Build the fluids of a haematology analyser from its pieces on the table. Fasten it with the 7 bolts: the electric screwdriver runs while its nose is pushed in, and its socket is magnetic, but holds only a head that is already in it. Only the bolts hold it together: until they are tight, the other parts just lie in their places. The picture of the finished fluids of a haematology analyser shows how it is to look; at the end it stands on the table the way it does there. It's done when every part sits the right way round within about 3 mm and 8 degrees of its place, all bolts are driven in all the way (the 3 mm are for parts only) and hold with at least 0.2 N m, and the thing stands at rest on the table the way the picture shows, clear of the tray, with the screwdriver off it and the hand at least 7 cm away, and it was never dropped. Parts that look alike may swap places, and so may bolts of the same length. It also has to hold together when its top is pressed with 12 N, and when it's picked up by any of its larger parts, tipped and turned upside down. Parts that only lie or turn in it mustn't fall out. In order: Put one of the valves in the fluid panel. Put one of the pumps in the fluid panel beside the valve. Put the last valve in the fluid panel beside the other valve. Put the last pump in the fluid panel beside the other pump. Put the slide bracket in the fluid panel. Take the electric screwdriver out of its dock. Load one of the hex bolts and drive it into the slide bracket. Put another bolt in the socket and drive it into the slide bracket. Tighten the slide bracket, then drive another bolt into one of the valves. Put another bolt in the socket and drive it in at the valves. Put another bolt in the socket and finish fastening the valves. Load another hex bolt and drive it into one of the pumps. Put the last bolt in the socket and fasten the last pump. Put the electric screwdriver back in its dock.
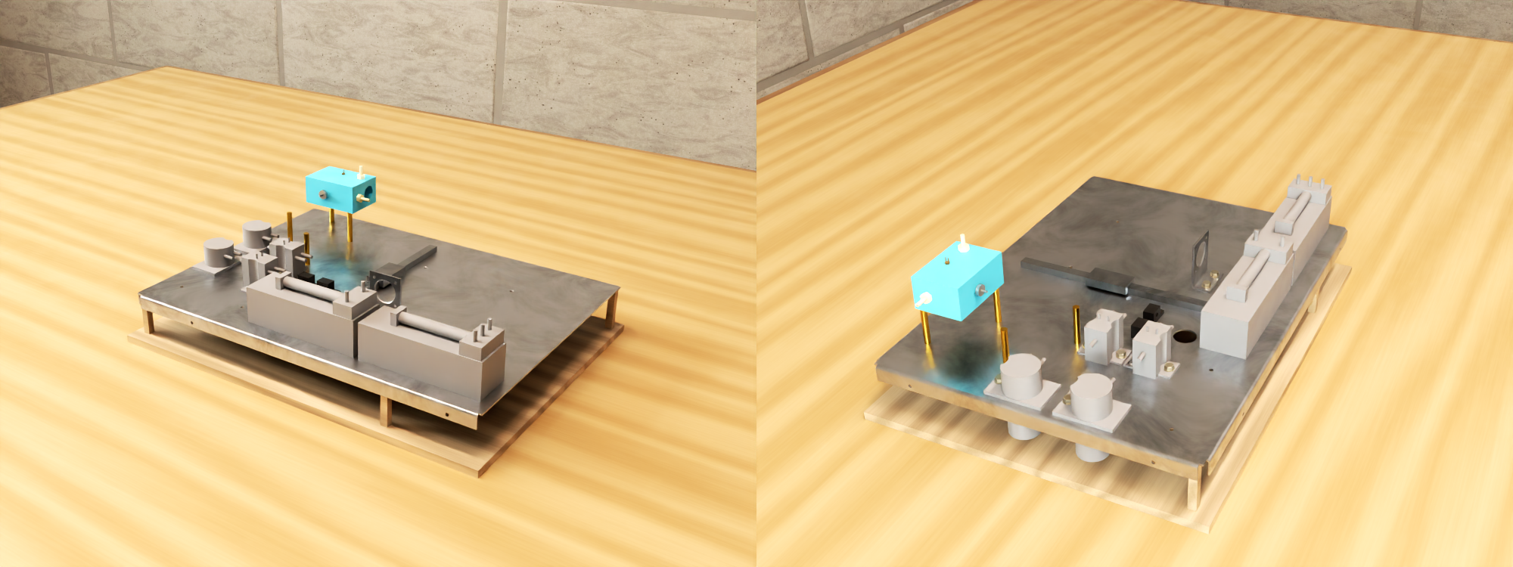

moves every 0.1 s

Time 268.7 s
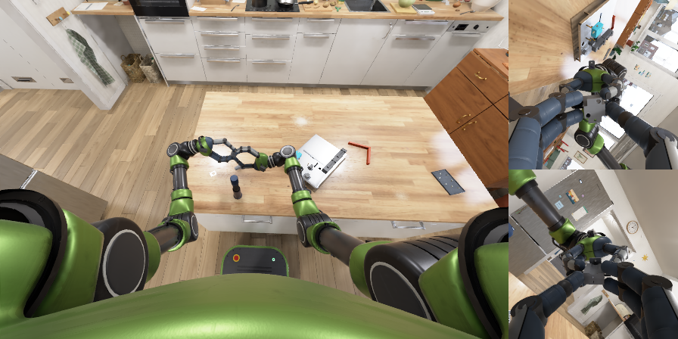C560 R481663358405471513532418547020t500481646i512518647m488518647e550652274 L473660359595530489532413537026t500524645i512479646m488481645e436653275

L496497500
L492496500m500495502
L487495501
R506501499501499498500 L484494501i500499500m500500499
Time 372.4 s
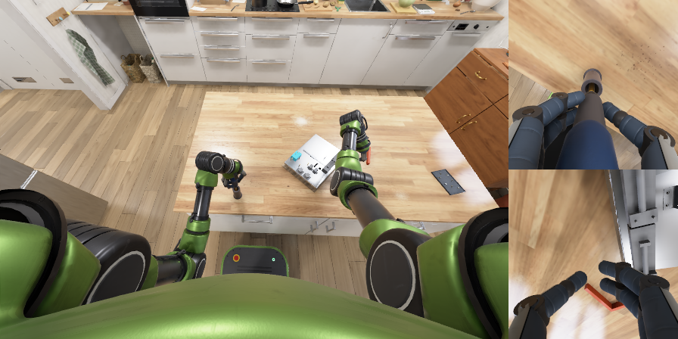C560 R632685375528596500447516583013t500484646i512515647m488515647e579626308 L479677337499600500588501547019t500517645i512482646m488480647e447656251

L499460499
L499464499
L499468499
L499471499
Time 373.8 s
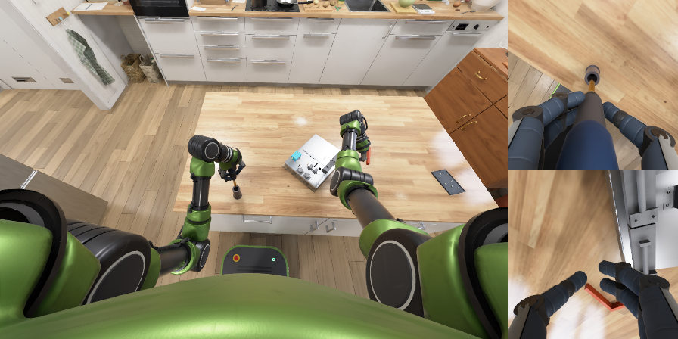C560 R633685375528596500447516583013t500484646i512515647m488515647e579626308 L479659337500600499588501547019t500517645i512482646m488480647e449655261

B500490500
B500484500
B500477500
B500471500
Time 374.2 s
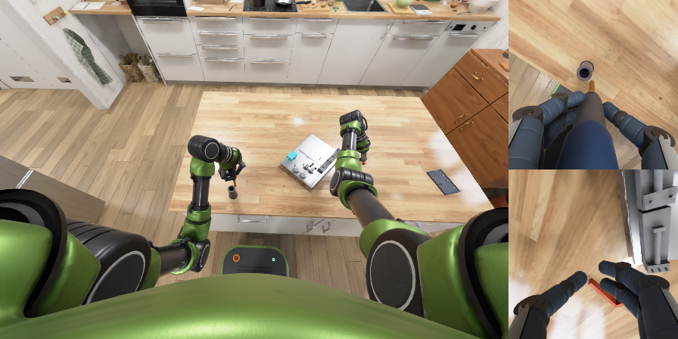C560 R635687375528596500446516583013t500484646i512515647m488515647e581628308 L482661335500600499588500547019t500517645i512482646m488480647e452657259

Lt500472486 B500466500
B500462500
B500457500
B500452500
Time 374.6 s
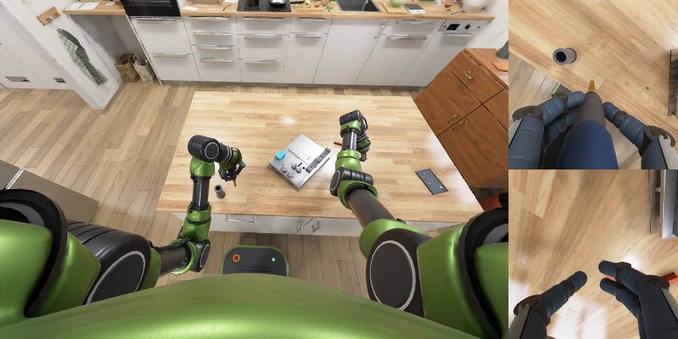C560 R636685371528596499448516584013t500484646i512515647m488515647e580626305 L482659335500600499589501545019t500517645i512482646m488480647e449655259

B500447500
Lt500473486 B500444500
B500440500
B500437500
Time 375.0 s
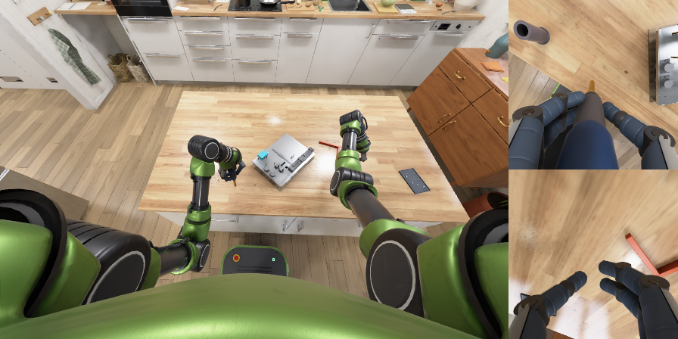C560 R633686374528596499448516584013t500484646i512515647m488515647e576627307 L479660336500600499589501546019t500517645i512482646m488480647e446656261

B500435500
B500434500
B500433500
B500431500
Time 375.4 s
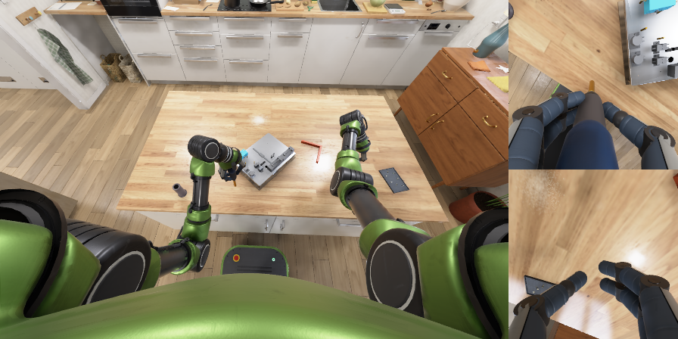C560 R634685377528596500447516583013t500484646i512515647m488515647e577626310 L480659339499600499588501547019t500517645i512482646m488480647e447654263

B500431500
B500431500
B500432500
B500434500
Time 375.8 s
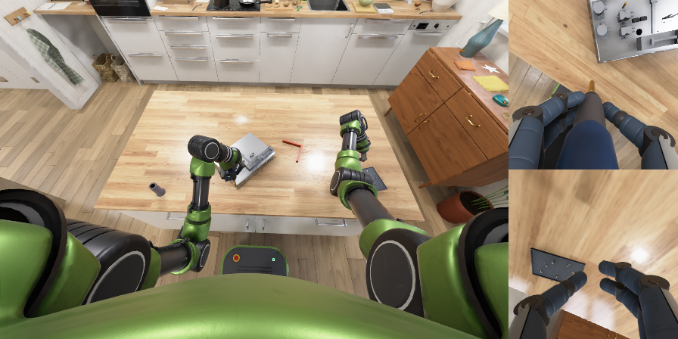C560 R634684373528596500446516583013t500484646i512515647m488515647e578625306 L481658333499600499588501547019t500517645i512482646m488480647e448653257

B500436500
B500438499
B500441500
B500444500
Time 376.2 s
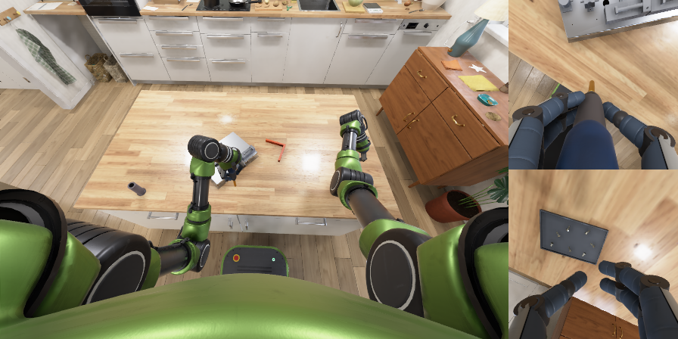C559 R632686375528596500447516583013t500484646i512515647m488515647e575626309 L478659337499600499588501547019t500517645i512482646m488480647e445655261

B500448500
B500452500
B500457500
B499462500
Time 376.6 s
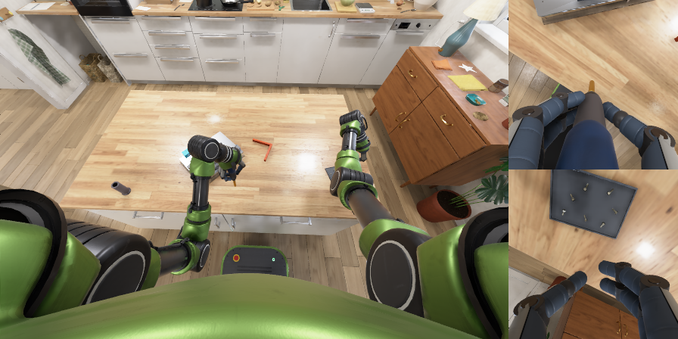C560 R632681376528596499448516584013t500484646i512515647m488515647e576622310 L478655339499600499589501546019t500517645i512482646m488480647e445650263

B499467500
B500472500
B500478500
B500484500
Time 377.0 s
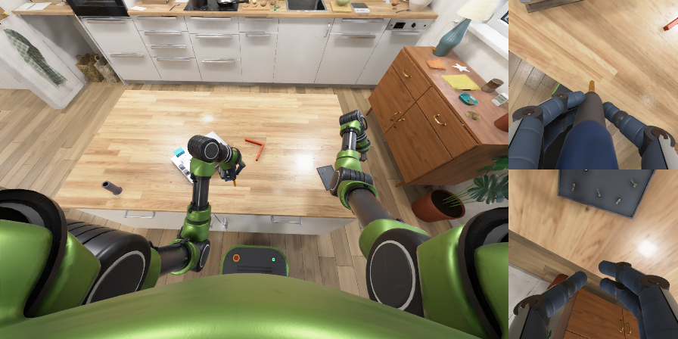C560 R633685373528596500447516583013t500484646i512515647m488515647e578625306 L479658335499600499588501547019t500517645i512482646m488480647e448654259

B500491500
B500496500
hold
hold
